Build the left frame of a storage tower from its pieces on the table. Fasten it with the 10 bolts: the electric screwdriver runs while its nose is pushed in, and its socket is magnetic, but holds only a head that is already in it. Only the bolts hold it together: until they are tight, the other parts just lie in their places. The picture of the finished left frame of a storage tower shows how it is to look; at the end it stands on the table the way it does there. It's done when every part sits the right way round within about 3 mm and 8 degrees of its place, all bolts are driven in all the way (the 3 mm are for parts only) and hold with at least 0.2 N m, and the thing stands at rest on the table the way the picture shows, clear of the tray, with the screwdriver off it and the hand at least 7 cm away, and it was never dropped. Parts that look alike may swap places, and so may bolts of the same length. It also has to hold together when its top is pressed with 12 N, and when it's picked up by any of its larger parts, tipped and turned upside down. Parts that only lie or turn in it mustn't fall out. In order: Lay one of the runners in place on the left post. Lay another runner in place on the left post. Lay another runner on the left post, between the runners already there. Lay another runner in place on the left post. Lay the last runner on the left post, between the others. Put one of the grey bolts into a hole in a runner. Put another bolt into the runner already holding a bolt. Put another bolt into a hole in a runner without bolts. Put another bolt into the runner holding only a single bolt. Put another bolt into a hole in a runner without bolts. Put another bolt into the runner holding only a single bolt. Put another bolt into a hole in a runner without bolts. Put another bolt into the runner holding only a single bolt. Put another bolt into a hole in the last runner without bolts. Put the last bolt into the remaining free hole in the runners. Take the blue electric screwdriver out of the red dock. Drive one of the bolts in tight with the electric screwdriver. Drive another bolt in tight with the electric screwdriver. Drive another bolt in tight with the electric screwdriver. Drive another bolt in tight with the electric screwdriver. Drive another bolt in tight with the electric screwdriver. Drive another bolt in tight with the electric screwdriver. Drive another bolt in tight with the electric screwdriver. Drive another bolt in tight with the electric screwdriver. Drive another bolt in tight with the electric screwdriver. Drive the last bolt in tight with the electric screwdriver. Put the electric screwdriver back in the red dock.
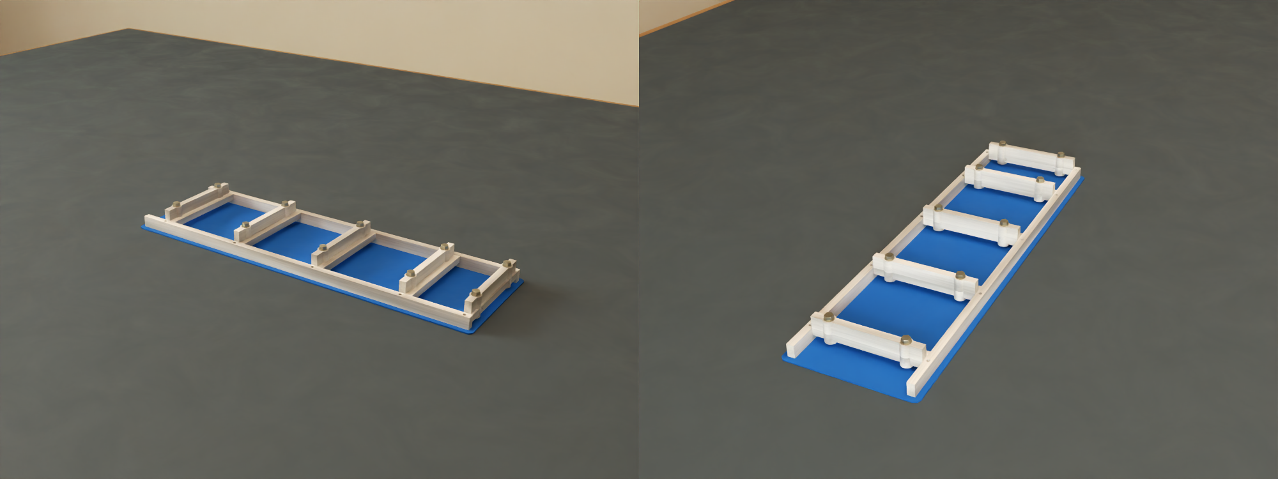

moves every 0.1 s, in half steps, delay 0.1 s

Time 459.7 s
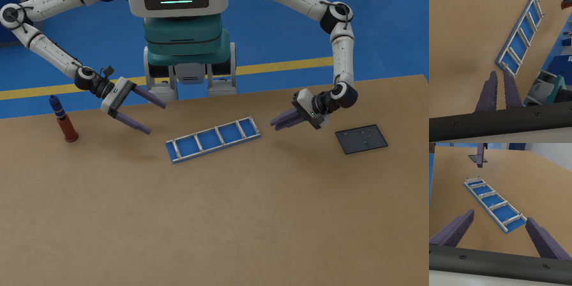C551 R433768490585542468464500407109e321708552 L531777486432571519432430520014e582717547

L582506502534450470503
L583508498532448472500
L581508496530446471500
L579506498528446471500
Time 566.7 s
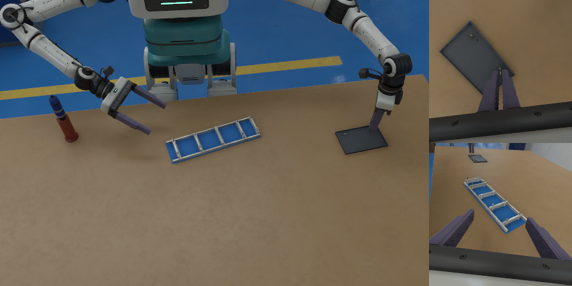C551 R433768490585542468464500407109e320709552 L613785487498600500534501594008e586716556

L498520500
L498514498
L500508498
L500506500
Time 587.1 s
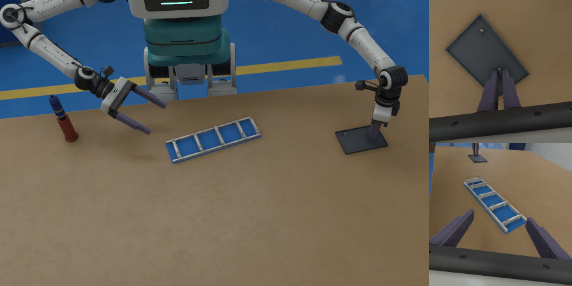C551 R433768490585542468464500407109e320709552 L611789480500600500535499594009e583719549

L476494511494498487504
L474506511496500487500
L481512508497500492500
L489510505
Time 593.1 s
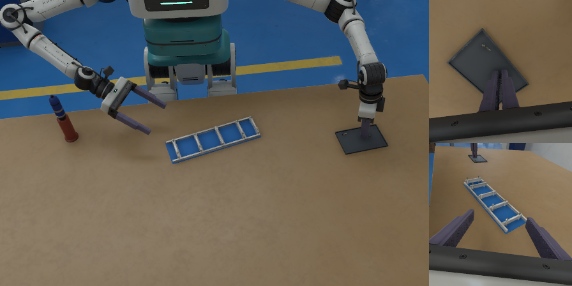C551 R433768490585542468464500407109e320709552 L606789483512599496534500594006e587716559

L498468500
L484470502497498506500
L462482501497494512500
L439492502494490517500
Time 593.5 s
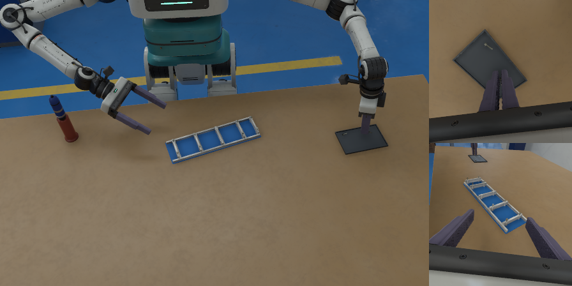C551 R433768490585542468464500407109e320709552 L604784483510599495534501594006e587714560

L421494502493488525500
L409492505492488531500
L403492506492486533500
L399492505492486533500
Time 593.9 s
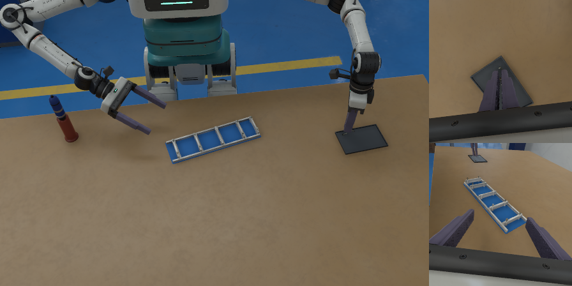C551 R433768490585542468464500407109e320709552 L585782484491599489523513597006e590709566

L399490505494486535500
L401488506494486535500
L403490504494486535500
L403490504496488536500
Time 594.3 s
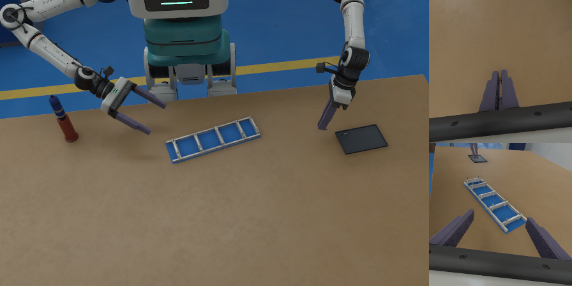C551 R433768490585542468464500407109e320709552 L566780485471594483510520597006e591703570

L401488502498488536500
L401488502498488534500
L401492504498488534500
L403494506499488536500
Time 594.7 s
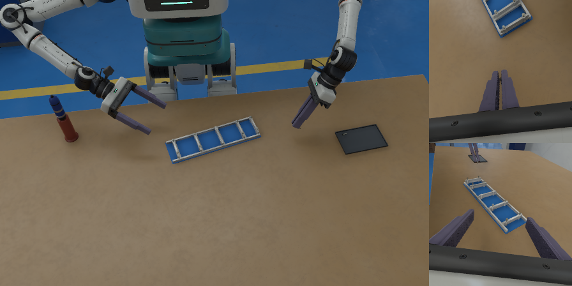C551 R433768490585542468464500407109e320709552 L544778486450584478495523597006e591699572

L403490506499490536500
L403486506499492536500
L404486508501492536500
L404490508502492534500
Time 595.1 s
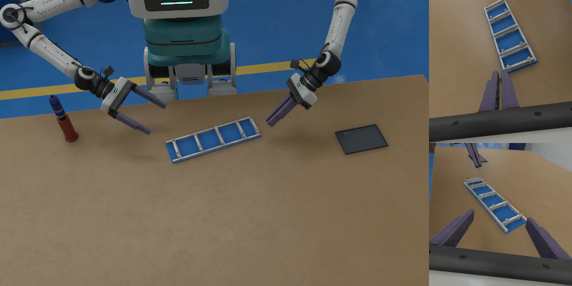C551 R433768490585542468464500407109e320709552 L522775488431567473482520596006e591702572

L403492506504492535500
L403494506503494537500
L406494506503494537500
L411496505504494533500
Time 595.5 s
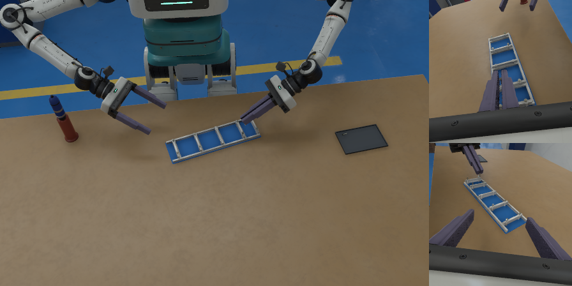C551 R433768490585542468464500407109e320709552 L500774490417547470472510595006e589714571

L419498504504496529500
L437504506503498525500
L459512505502500516500
L477518503501500508500
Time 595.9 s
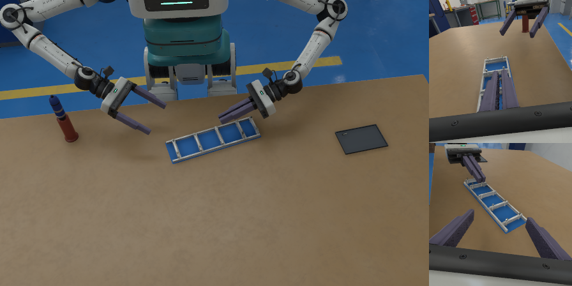C551 R433768490585542468464500407109e320709552 L483773491409529469468500595006e583730571

L490520503
L498520502
L500516500
L500512500
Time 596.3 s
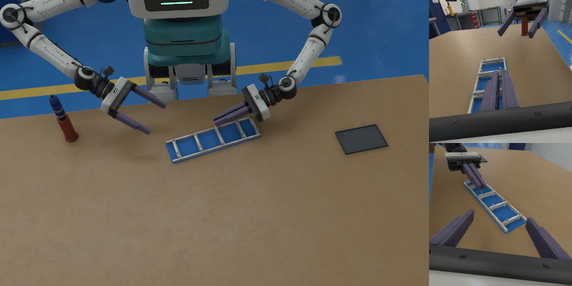C551 R433768490585542468464500407109e320709552 L480777492408525469468499595006e580736572

L502506498
L502504498
hold
L500502498
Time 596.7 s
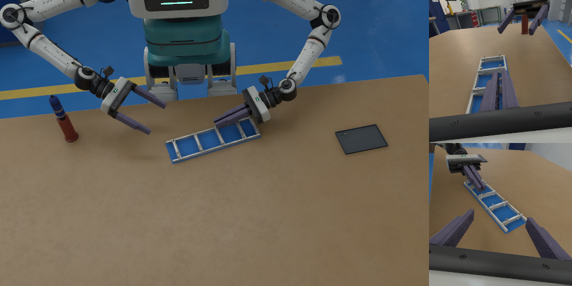C551 R433768490585542468464500407109e320709552 L480779491408525469468499595006e579737572

L500502498
L500502500
L502502502
hold
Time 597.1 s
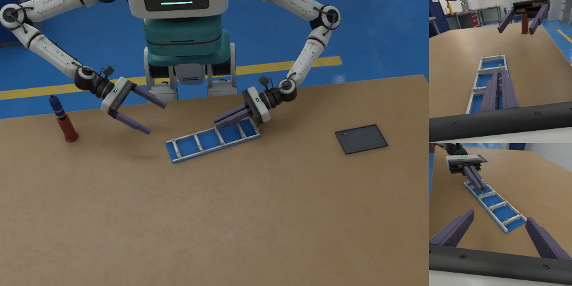C551 R433768490585542468464500407109e320709552 L480780491408525469468499595006e579737572

L500502502
hold
L498500500
hold
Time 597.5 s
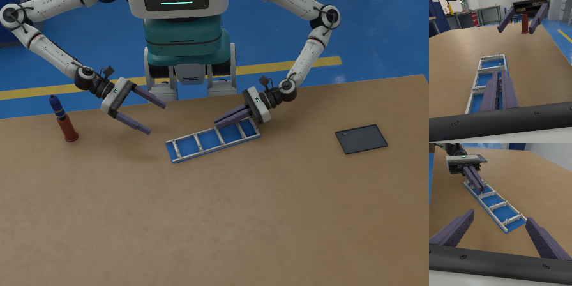C551 R433768490585542468464500407109e320709552 L480780492408525469468499595006e579737572

L500500498
hold
hold
hold
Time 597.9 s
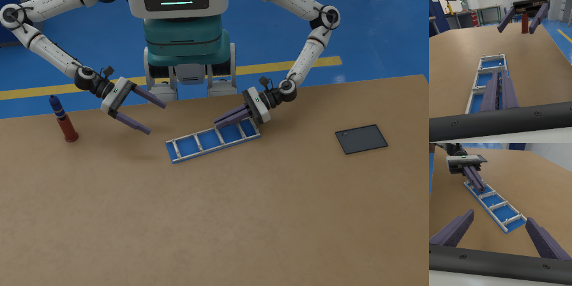C551 R433768490585542468464500407109e320709552 L480780491408525469468499595006e579737572

hold
hold
hold
hold
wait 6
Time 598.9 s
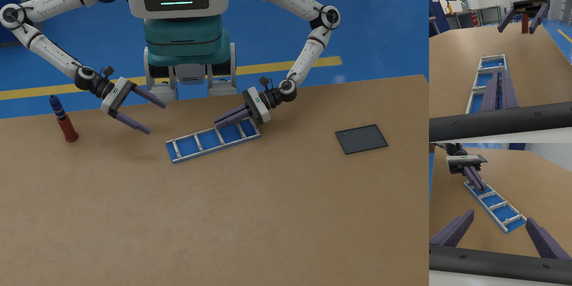C551 R433768490585542468464500407109e320709552 L480780491408525469468499595006e579737572

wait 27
L500502500
L500502502
L500504502
L498506500
L498508500
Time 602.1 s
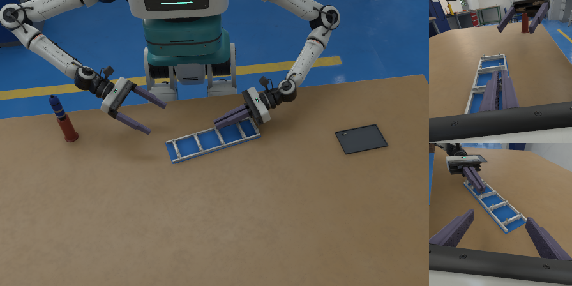C551 R433768490585542468464500407109e320709552 L480781491408525469468499595006e579738572

L500506500
L502506500
L502504500
L502504500
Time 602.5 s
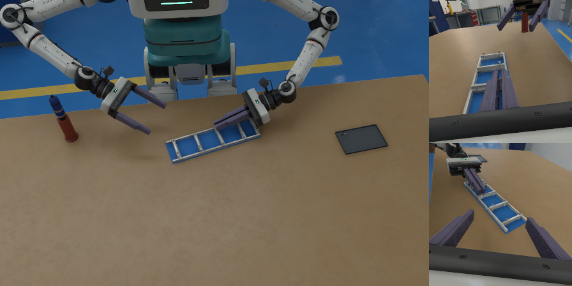C551 R433768490585542468464500407109e320709552 L480782491408525469468499595006e578739572

hold
hold
L498502502
hold
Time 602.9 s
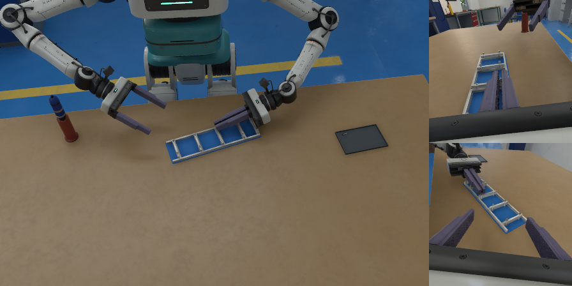C551 R433768490585542468464500407109e320709552 L480782492408525469468499595006e578739572

L498504500
L498504498
hold
L500504500
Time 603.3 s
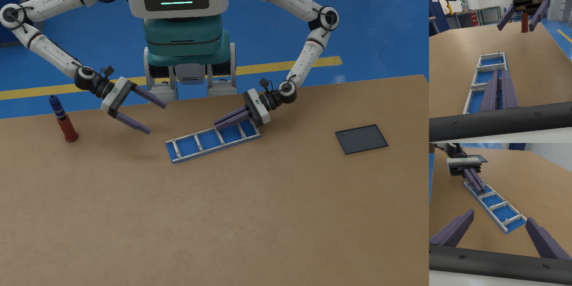C551 R433768490585542468464500407109e320709552 L480782491408525469468499595006e578739572

hold
hold
hold
hold
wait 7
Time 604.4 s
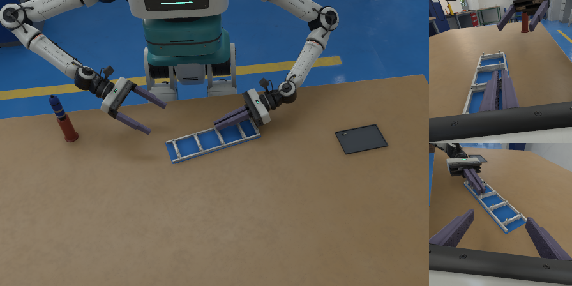C551 R433768490585542468464500407109e320709552 L480782492408525469468499595006e578739572

hold
hold
hold
hold
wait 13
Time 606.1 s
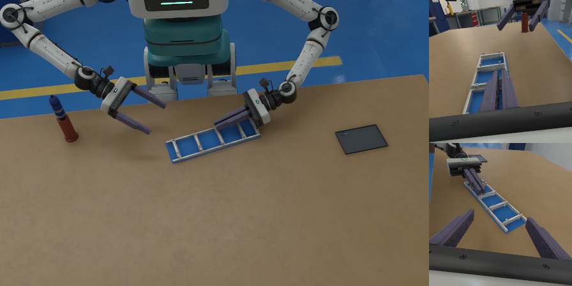C551 R433768490585542468464500407109e320709552 L480782492408525469468499595006e578739572

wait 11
L500504500500500500514
L500504500500500500508
L498504500500500498500
hold
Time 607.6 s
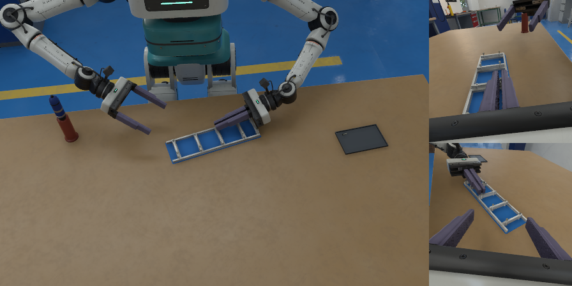C551 R433768490585542468464500407109e320709552 L480782492408525469468499595012e578739572

hold
L500500498
hold
L500500500
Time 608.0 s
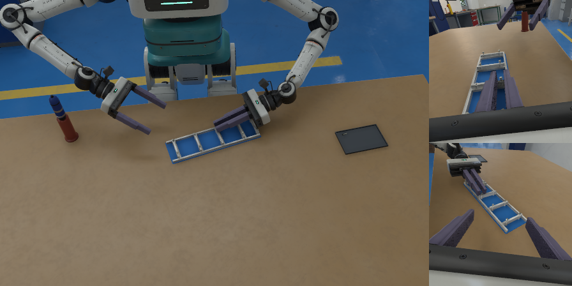C551 R433768490585542468464500407109e320709552 L480783491408525469468499595014e578739572

hold
hold
hold
hold
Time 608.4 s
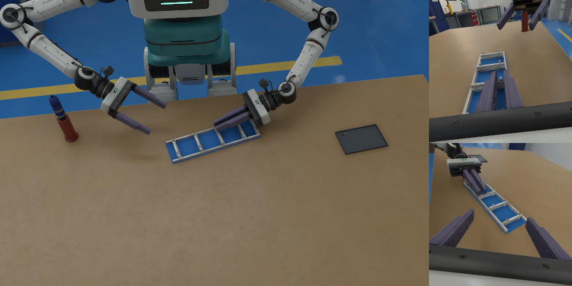C551 R433768490585542468464500407109e320709552 L480783491408525469468499595014e578739572

hold
hold
hold
hold
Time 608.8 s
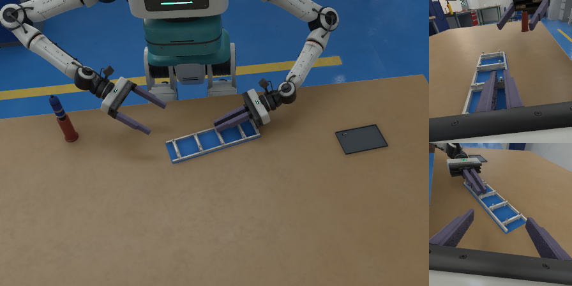C551 R433768490585542468464500407109e320709552 L480783491408525469468499595014e578739572

hold
hold
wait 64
L502498500
L504490502
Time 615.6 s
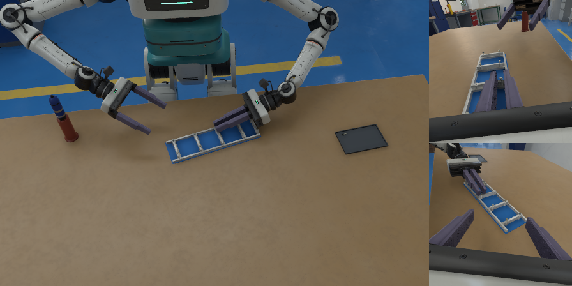C551 R433768490585542468464500407109e320709552 L480783491408525469468499595014e578739572

L508482503
L514472504
L522468503504498499500
L532478500513496496500
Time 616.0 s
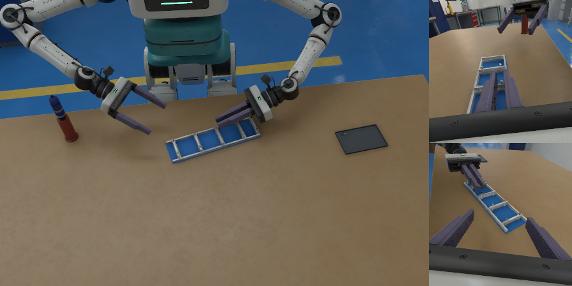C551 R433768490585542468464500407109e320709552 L482778492409526469468499595014e580736573

L547492498523494493504
L569500495536490488500
L588504491544486483500
L598508488549482480500
